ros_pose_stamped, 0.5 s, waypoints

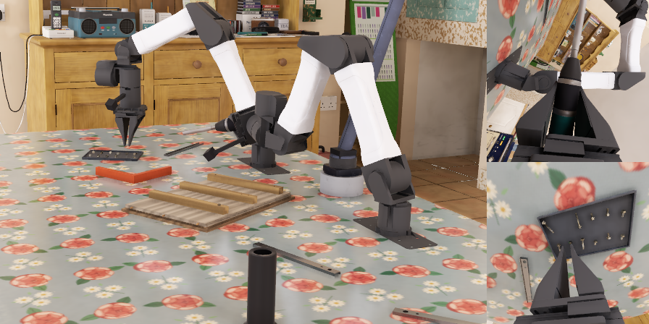R 366 -515 41, -1 0 -100, 87 -50 -1, 10. L 182 -215 133, -22 -97 4, 34 -3 94, 34. Camera 938 1542 473, -40 -89 -22, -92 40 2
right_pose: {position: {x: 0.3664, y: -0.5148, z: 0.0411}, orientation: {x: -0.865, y: -0.502, z: 0.002, w: 0.002}}
right_gripper: {position: 0.0102}
left_pose: {position: {x: 0.1823, y: -0.2153, z: 0.1329}, orientation: {x: 0.690, y: 0.043, z: -0.202, w: 0.694}}
left_gripper: {position: 0.0344}

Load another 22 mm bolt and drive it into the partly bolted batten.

right_pose: {position: {x: 0.3616, y: -0.5282, z: 0.0285}, orientation: {x: -0.874, y: -0.487, z: 0.001, w: 0.000}}
right_gripper: {position: 0.0122}
left_pose: {position: {x: 0.1845, y: -0.2164, z: 0.1299}, orientation: {x: 0.692, y: 0.045, z: -0.190, w: 0.695}}
left_gripper: {position: 0.0244}
